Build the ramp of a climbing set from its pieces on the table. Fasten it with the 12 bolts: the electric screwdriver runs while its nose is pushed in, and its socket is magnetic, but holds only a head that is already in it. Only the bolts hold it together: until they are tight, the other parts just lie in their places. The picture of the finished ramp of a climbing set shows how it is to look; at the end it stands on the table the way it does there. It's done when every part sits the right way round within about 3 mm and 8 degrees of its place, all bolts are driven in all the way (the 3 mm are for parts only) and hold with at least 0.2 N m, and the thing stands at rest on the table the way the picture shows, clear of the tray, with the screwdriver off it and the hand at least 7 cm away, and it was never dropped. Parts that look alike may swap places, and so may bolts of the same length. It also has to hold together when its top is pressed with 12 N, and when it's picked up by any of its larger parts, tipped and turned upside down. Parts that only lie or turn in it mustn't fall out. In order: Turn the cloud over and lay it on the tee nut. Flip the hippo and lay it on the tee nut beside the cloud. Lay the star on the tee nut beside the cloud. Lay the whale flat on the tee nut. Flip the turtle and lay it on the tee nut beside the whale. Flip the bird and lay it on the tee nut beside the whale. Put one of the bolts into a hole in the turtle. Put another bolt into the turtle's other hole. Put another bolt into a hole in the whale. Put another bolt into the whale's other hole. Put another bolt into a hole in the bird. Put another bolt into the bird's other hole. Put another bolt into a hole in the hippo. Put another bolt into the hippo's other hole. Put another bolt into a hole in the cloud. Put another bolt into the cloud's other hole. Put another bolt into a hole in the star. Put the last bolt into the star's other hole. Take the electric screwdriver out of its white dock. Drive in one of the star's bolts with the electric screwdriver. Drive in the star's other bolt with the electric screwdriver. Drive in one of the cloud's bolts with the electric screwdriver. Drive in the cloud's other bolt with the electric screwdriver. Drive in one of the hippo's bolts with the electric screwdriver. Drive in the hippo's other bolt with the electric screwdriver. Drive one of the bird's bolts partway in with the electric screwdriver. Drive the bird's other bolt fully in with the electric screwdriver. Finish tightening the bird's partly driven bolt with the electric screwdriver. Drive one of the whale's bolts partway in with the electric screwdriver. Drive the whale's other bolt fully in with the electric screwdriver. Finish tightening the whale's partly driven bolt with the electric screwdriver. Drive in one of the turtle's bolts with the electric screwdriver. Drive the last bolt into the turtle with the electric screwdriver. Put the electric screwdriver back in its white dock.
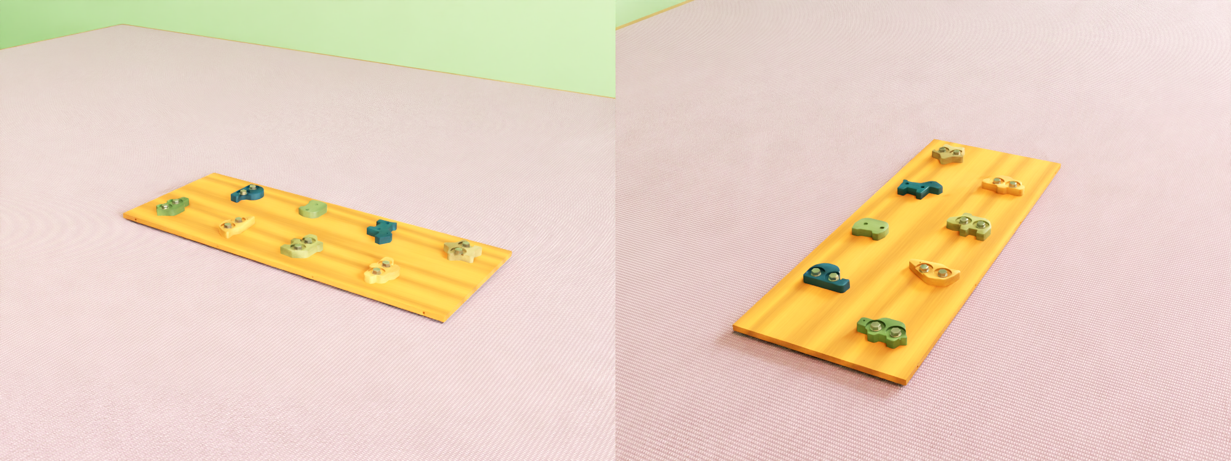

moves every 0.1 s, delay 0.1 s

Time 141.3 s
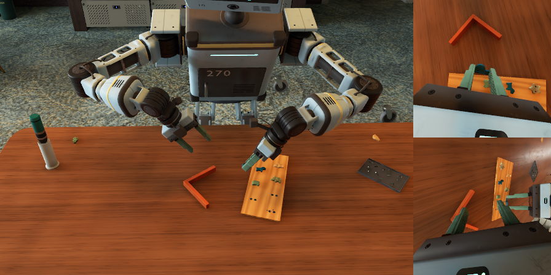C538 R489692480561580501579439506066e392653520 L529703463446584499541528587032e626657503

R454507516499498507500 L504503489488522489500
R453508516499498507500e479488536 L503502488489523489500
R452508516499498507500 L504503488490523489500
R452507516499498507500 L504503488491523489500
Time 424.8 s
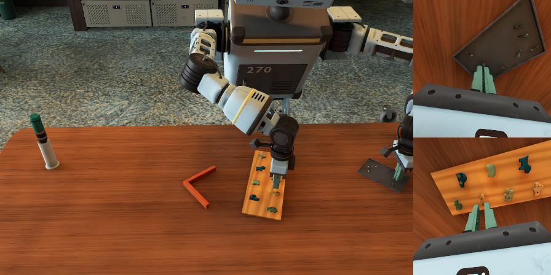C538 R552712451500600500524500597012e490630489 L663723470509600499504500600002e695641532

hold
hold
L500501500500500500507
hold
hold
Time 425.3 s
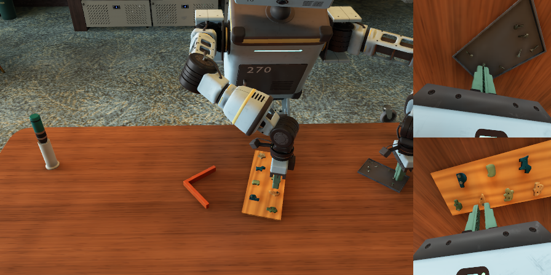C538 R552712451500600500524500597012e490630489 L663723470509600499504500600002e695641532

hold
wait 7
L500500500500500500490
R500499501500500499500 L500496500
R500497503500499497500 L500491500
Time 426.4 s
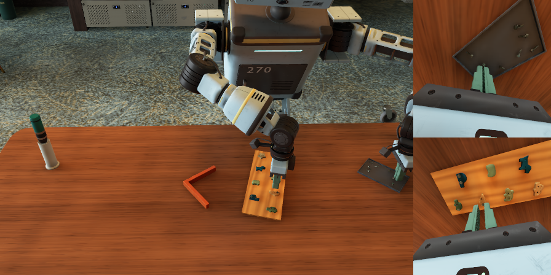C538 R552712451500600500524500597012e490630489 L663723470509600499504500600002e695641532

R499495506500498495500 L494485500500500502500
R498494508500497493500e482495503 L486482500500500504500
R498493508500496492500 L472484500500500507500
R498492509500496491500 L459489500500499510500
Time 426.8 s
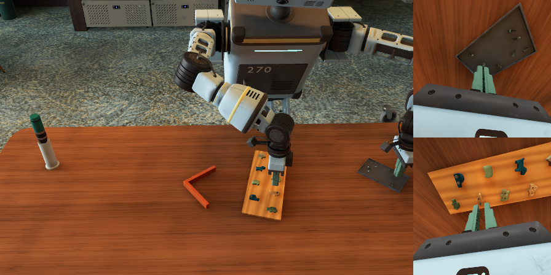C538 R552710453505600500522499598012e485629490 L661719470507600499504500600002e695639533

R497494510501496491500 L452494501500499512500
R497492509500496491500 L448493500500499514500
R498492510500496491500 L446494501500499514500
R498493511499496492500 L446494501500499514500e492503487
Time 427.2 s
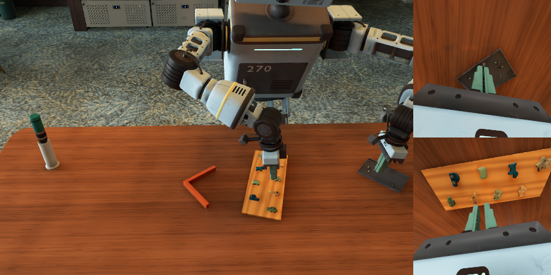C538 R551706458520598500515497599012e475629492 L640713470489599499503501600002e693639529

R498493511499496491500e479501507 L446494500500499514500
R497493511500496491500 L446494499500499514500
R498491510499497491500 L445493499499499515500
R498495512499497492500 L446497501500499514500
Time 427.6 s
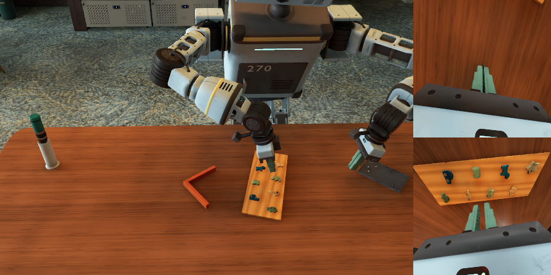C538 R550702462533594500508497600012e466629495 L616710470468595499501501600002e688640522

R499491510499496491500 L447495501500499514500
R498492510499496491500 L447495501500499514500
R498492510499496491500 L447496500500499514500
R500492509499497492500 L448496499500499514500e482512483
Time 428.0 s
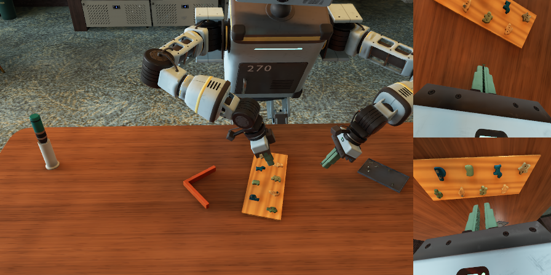C538 R549700467545589501502498600012e457631499 L593708471449586499499501600002e682645516

R505496507499498494500e492504504 L454496499500499512500
R511500506499498495500 L461495499500500508500
R517503503 L469496498500500505500
R520508502 L476500499
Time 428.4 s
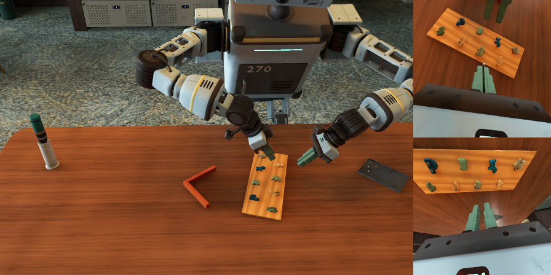C538 R552697470554584501498500600012e454633501 L572706471436577499498500600002e673649509

R517505500 L484499499
R511504500 L490499500
R505502500 L495500501
hold
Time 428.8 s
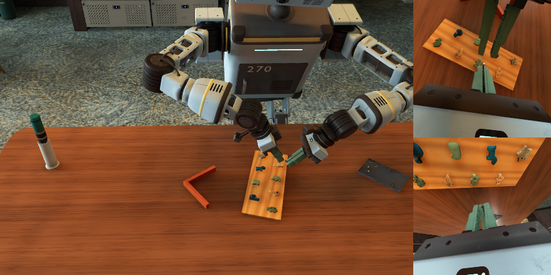C538 R558700471554584501498500600012e459635498 L564706471434575499498500600002e668650506

hold
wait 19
R501501500
R502504500500500499500
R503507500
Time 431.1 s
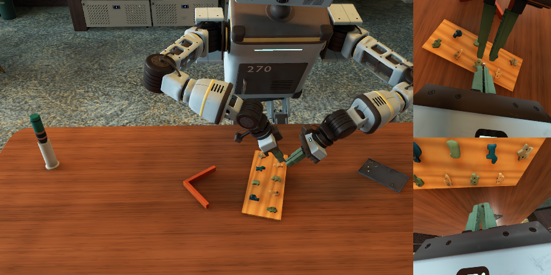C538 R559700471554584501498500600012e460635498 L564706471434575499498500600002e668650505

R504508500501500499500
R504508501
R503505501
R502503500
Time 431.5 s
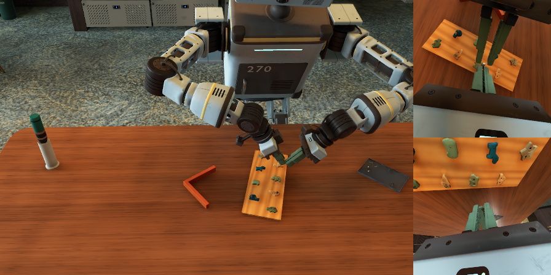C538 R560703471555583502498499600012e461637497 L564706471434575499498500600002e668650505

hold
hold
hold
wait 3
R500500500500500500488
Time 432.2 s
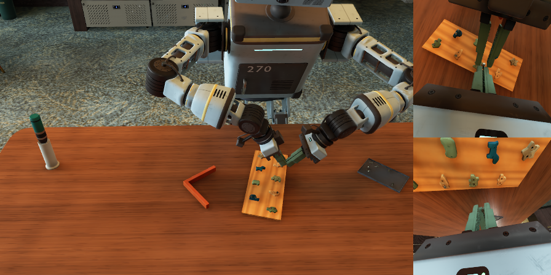C538 R561704471555583502498499600012e461638497 L564706471434575499498500600002e668650505

hold
hold
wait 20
L500500500499500500514
L500500500499500500508
